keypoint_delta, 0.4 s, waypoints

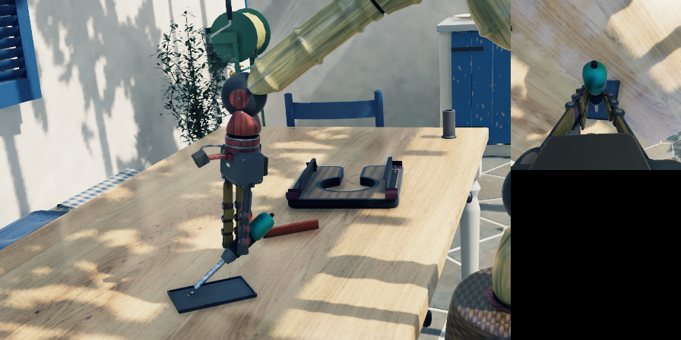R -70 500 1339, -12 99 1, 41 6 -91, 30. Base. Camera 591, -2 26 96, 100 8 0

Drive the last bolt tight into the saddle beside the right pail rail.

R503508490500496492479497548 B500500500
